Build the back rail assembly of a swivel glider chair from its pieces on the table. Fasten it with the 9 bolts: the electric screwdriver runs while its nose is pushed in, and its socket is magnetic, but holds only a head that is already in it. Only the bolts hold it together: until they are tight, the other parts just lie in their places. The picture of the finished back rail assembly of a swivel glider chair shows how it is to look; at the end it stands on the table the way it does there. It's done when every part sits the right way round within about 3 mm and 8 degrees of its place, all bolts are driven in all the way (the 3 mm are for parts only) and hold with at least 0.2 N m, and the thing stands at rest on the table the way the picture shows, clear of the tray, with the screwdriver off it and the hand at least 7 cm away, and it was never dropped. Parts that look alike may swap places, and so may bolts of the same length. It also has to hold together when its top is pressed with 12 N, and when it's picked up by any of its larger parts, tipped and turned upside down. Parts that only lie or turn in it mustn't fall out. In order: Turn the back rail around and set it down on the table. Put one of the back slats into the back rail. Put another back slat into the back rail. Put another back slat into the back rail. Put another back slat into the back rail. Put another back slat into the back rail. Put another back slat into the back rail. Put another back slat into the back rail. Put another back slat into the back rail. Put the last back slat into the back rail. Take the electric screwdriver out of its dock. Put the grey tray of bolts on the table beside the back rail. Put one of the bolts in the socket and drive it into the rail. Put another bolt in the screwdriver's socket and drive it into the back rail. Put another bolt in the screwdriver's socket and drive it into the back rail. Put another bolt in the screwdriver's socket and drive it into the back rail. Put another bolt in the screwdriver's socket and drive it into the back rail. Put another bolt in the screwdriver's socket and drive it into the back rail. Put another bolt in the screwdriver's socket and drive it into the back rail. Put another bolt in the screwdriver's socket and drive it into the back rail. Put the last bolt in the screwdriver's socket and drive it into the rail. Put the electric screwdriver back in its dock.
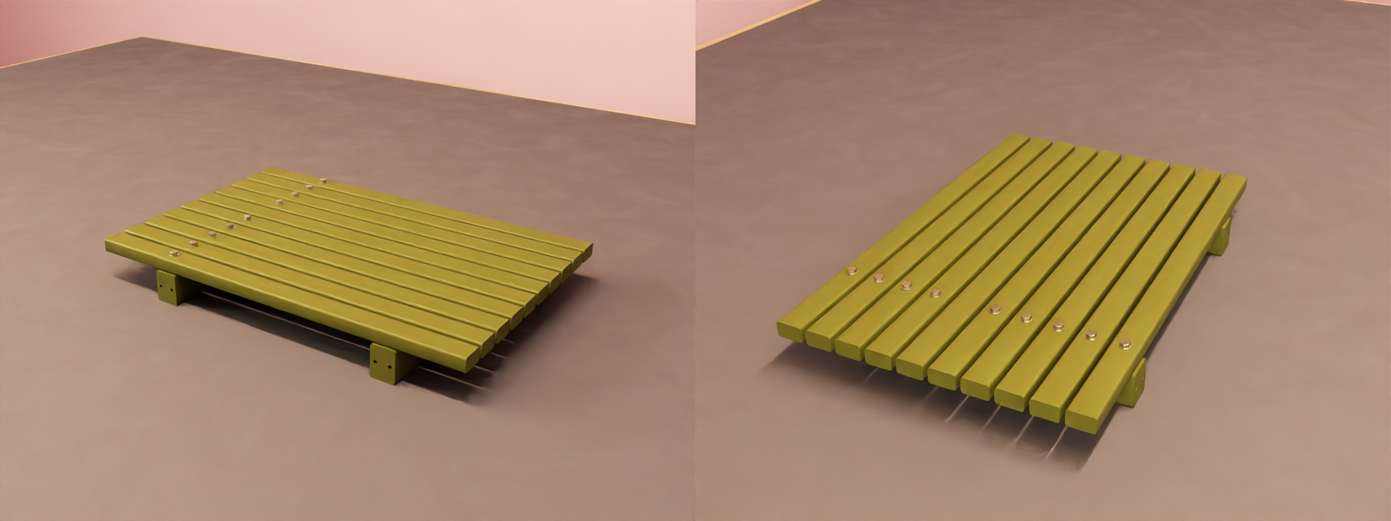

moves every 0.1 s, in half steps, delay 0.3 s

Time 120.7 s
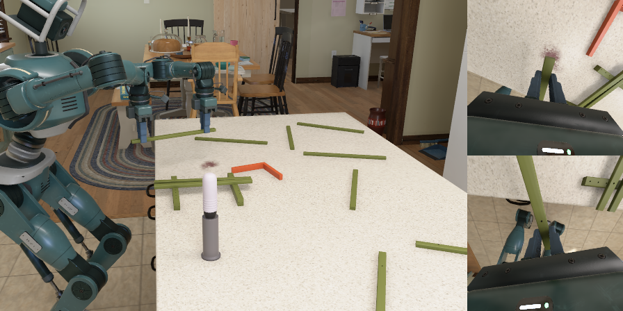C520 R427626630500600500547500412017e423554558 L479626658500600500546500411017e434580718

hold
L501494498
L501484498
L500470500e501478498
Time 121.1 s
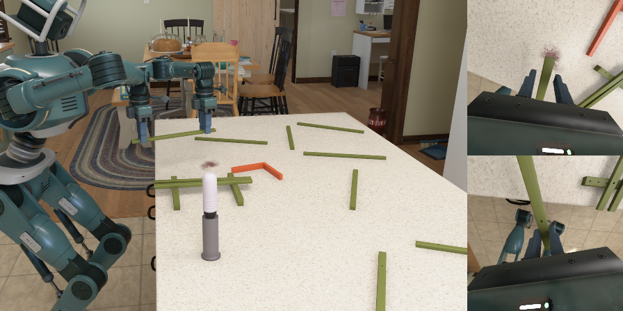C520 R427627630500600500547500412017e423554558 L479626658500600500546500411036e434580718

L501460502500498500500
R503496490501502498500 L503464511500488500500
R506492477501506498500 L505478522500474500500
R514478454499512498500 L506494539500458500500
